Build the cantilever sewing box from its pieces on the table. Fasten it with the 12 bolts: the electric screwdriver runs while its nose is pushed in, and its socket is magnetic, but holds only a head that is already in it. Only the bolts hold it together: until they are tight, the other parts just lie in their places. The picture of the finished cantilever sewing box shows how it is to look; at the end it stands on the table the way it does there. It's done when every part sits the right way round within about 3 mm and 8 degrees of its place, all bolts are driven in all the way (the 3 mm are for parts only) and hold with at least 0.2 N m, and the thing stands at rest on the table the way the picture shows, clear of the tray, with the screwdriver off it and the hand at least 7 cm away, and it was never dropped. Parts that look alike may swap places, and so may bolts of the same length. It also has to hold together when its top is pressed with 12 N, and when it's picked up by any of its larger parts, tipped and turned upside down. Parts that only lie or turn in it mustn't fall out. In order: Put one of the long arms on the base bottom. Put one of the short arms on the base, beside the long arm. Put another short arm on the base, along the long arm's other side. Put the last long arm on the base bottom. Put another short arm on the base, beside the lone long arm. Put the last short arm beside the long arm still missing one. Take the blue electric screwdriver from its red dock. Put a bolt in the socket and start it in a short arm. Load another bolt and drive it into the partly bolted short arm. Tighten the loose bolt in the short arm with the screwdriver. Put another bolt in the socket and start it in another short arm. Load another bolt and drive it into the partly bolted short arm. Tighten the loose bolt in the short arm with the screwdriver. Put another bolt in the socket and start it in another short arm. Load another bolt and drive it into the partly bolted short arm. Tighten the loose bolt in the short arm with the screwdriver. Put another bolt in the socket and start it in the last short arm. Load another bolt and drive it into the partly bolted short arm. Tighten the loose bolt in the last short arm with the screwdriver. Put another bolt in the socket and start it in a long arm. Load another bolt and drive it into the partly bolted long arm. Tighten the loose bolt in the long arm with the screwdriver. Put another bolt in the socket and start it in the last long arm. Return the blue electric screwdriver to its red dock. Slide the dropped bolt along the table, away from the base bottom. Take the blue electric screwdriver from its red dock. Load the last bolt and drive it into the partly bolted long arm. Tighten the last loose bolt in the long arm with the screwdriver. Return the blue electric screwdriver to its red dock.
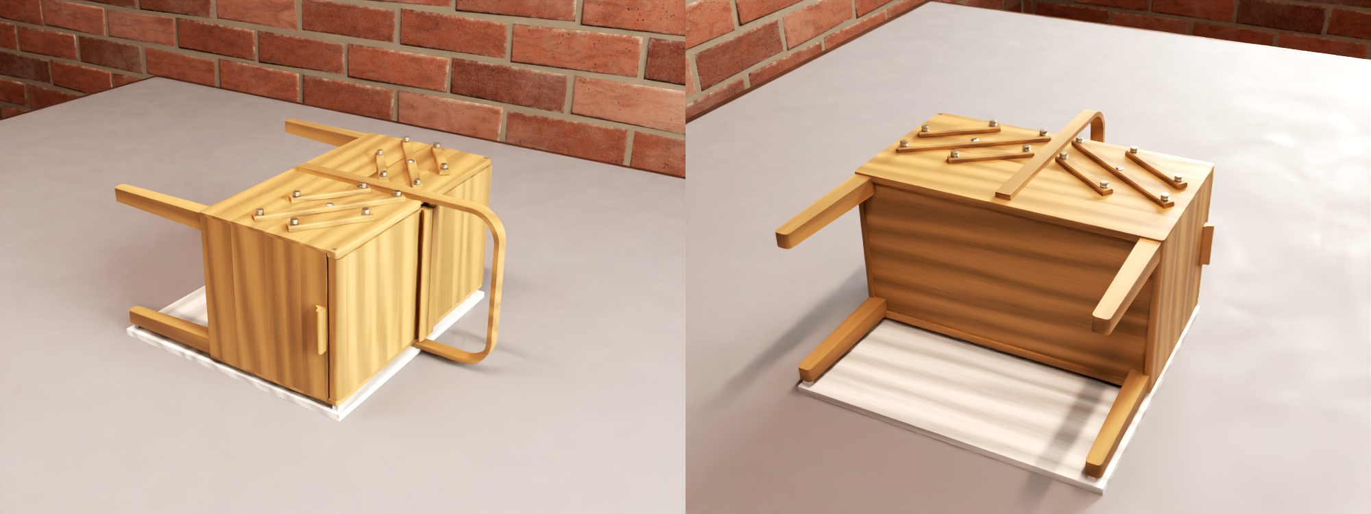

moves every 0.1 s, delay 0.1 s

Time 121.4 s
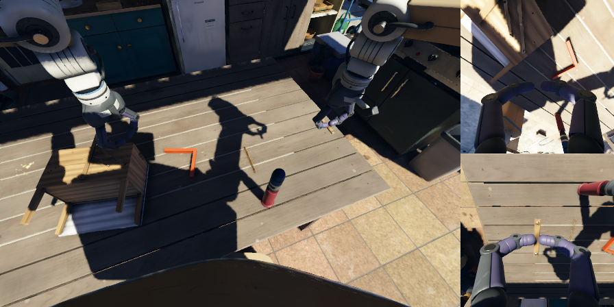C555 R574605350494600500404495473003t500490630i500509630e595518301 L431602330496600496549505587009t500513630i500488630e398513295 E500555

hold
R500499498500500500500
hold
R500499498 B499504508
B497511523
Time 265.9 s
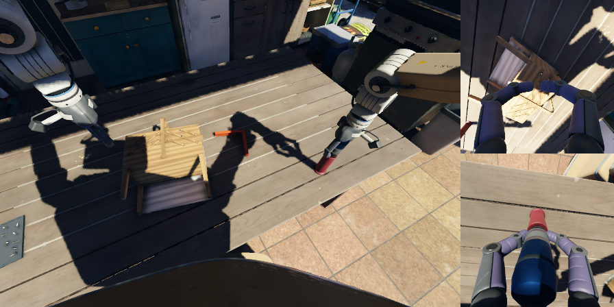C555 R591635349494600500412495453025t500479645i500520645e602536300 L420603332503600496423505564009t500513630i500487630e389515290 E500555

R500480499 L490500503500515500500
R500472499 L485502506500524500500
R500468498 L482503508500530500500i500501500
R499468499 L480503507501532500500
R500469499 L481502506501529500500
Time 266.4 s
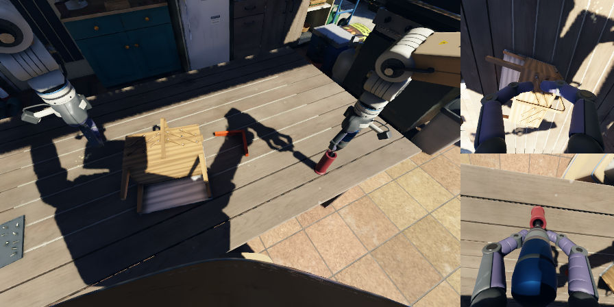C555 R591622350494600501412495453025t500479645i500520645e605528299 L411604334501600494458506590009t500513630i500488630e388515290 E500555

R500469498 L485501505501522500500
R501469498 L492500503500514501500
R500468498 L496499500500507501500
R500466497 L499499499
R500460497 L500499498501500500500
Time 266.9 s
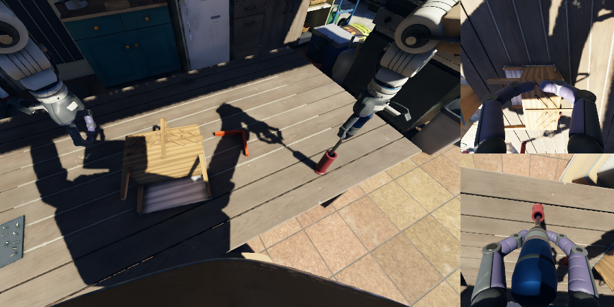C555 R592608350494600500412495453025t500479645i500520645e605521297 L406605335500600494480506598009t500513630i500488630e389515290 E500555

R498455496500498500500
R491452496500494499500e484470497
R481458495499488499500 L500498499
R469470494499479500500
R459481494500471500500
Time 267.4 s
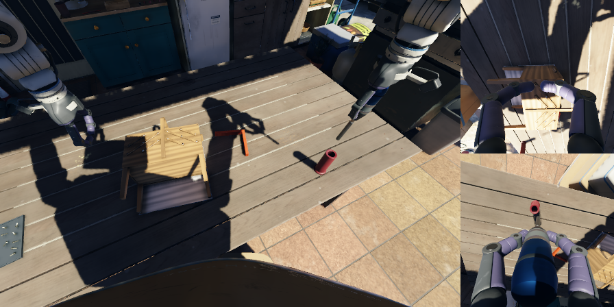C555 R586587349495600500418496442024t500479645i500520645e602507294 L406605335500600495479505598009t500513630i500488630e388515290 E500555

R454488493500466500500
R452492492500466500500
R452494491500466500500e470490505
R452494490500466500500
R453493489500466501500
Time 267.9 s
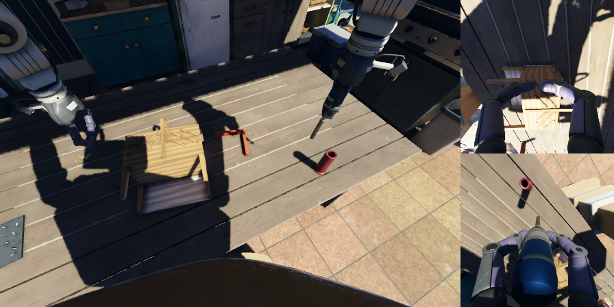C555 R558582345497600497472496404024t500479645i500520645e587500296 L406605335500600495479505598009t500513630i500488630e389515290 E500555

R452493489499466501500
R453493490500466500500
R454493491500467500500
R457494491500469501500
R463494492500473501500
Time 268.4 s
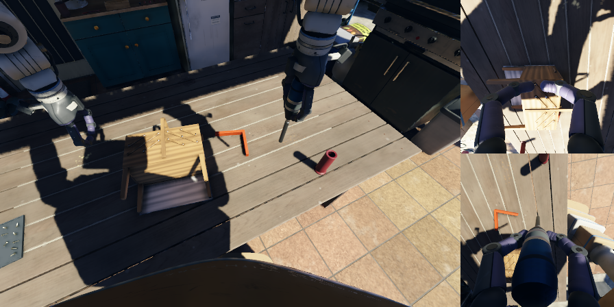C555 R532580339500600495532495405024t500479645i500520645e570497296 L406605335500600495479505598009t500513630i500488630e389515290 E500555

R473495494500480501500
R483496496500487501500
hold
R500498498
hold
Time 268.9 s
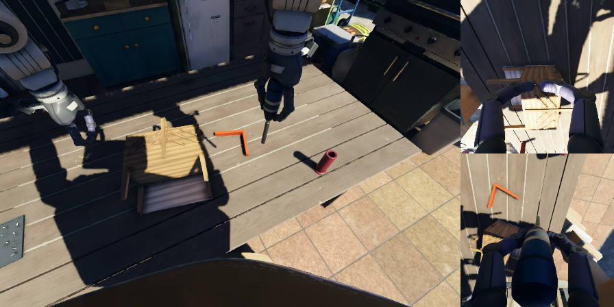C555 R524579338500600494551495414024t500479645i500520645e563496295 L407605335500600495479505598009t500513630i500488630e389515290 E500555

hold
hold
B499505503
B496513509
B492523515
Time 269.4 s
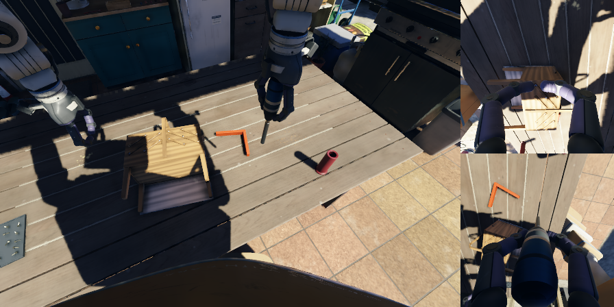C555 R523579338499600494551495414024t500479645i500520645e562496295 L406605335499600495479505598009t500513630i500488630e388515289 E500555

B489533521
R497497496 B486541526
B484547530
B482552534
B481554536
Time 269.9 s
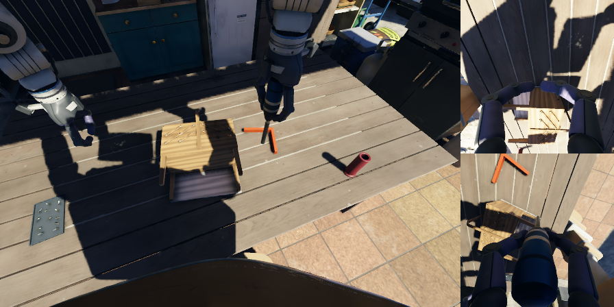C555 R523579337500600494551495414024t500479645i500520645e567496295 L406605335500600495479505598009t500513630i500488630e392515291 E500555

B481554536
B482552534
B483548531
B485542527
B488534522
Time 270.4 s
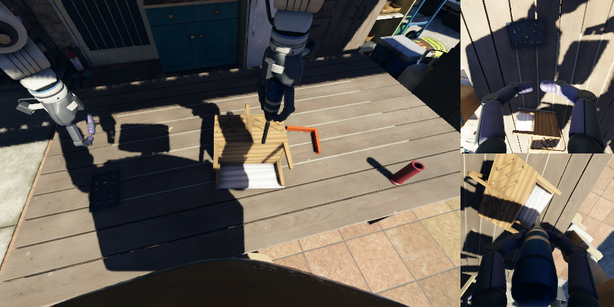C555 R524579338500600494551495414024t500479645i500520645e568496295 L407605335500600495479505598009t500513630i500488630e393515292 E500555

B492525516
B496514509
hold
hold
hold
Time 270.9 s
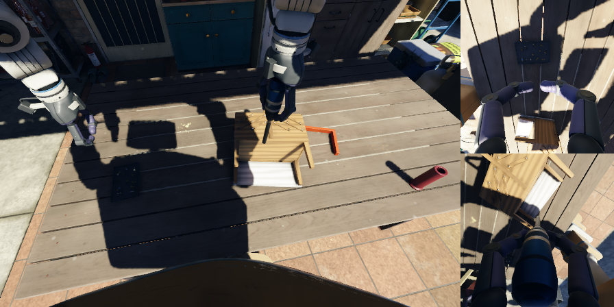C555 R524579338500600494551495414024t500479645i500520645e565496295 L407605336500600495479505598009t500513630i500488630e390515290 E500555

hold
hold
hold
hold
hold
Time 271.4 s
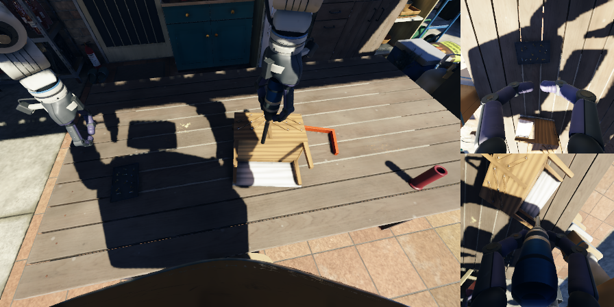C555 R524579338500600494551495414024t500479645i500520645e564496295 L407605335500600495479505598009t500513630i500488630e389515290 E500555

hold
hold
hold
L500505498
L500513497
L499526496500499500500
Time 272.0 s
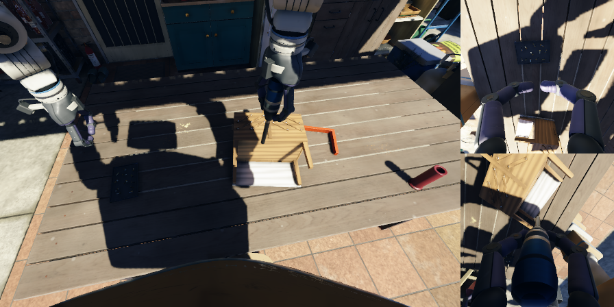C555 R523579338500600494551495414024t500479645i500520645e564496295 L406606335500600495479505598009t500513630i500488630e389516290 E500555

L499537497e499528507
L499545497
L499547498e503538508
Re497503500 L500545499
L501543499e509530507
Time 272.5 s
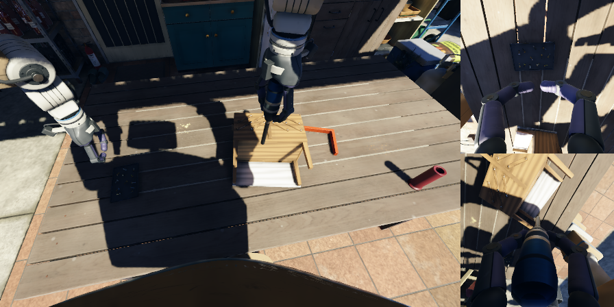C555 R524580338500600494551495414024t500479645i500520645e564497296 L406627335500600494479506597009t500513630i500488630e389531293 E500555

L502536499
L502521500
L502512498
hold
hold
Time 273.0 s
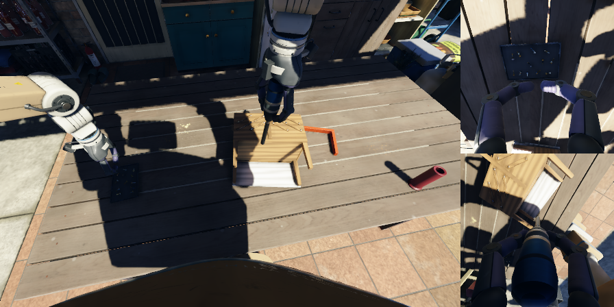C555 R524579338500600494551495414024t500479645i500520645e564496295 L406643335500600494478506597009t500513630i500488630e392541295 E500555

hold
hold
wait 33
L501496498
L501489499
L501479499
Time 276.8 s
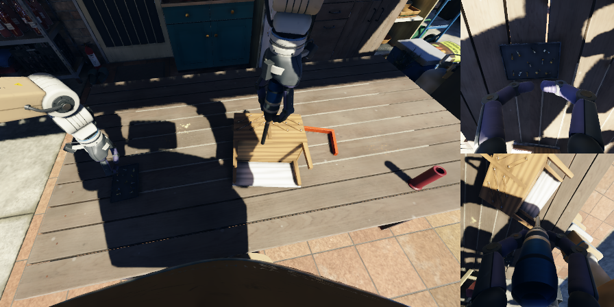C555 R523580338500600494551495414024t500479645i500520645e564497295 L406642335500600495478505598009t500513630i500488630e392541295 E500555

L501468499
L500461497500503500500
L501457492500511500500
L502458486499521500500
L503470480499532501500
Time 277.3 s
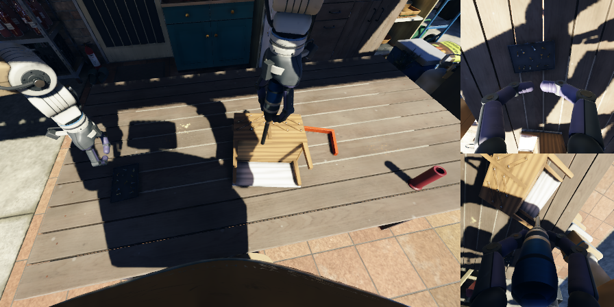C555 R524580338500600494551495414024t500479645i500520645e564497295 L405623332499600496494504600009t500513630i500488630e386528290 E500555

L503484476499539501500
L502491475499542500500
L502494474499542500500
L502495474500542500500
L502495474500543500500
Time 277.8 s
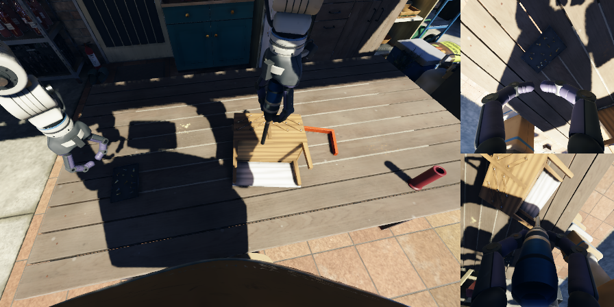C555 R523580338500600494551495414024t500479645i500520645e564497295 L404618321495600497556505583009t500513630i500488630e380524284 E500555

L503495474499543500500
L503496474499542500500
L503496474500542500500
L503496476500541500500
L503496477499538500500
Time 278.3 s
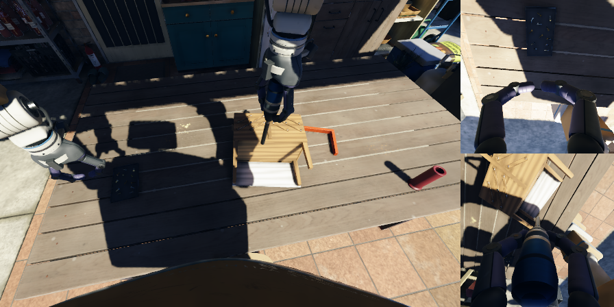C555 R524580338500600494551495414024t500479645i500520645e564497296 L402616309494600502599506513009t500513630i500488630e373522276 E500555

L503496478499534500500
L502496484499525500500
L502497489500517500500
L502498494500508500500
hold
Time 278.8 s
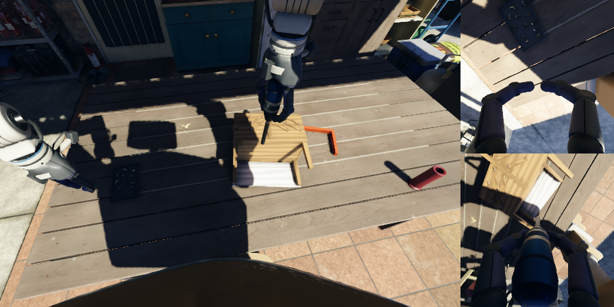C555 R524580338500600494551495414024t500479645i500520645e564497296 L402616304495600503596506473009t500513630i500488630e371522272 E500555

hold
hold
hold
B498504495
B495511484
B491521470
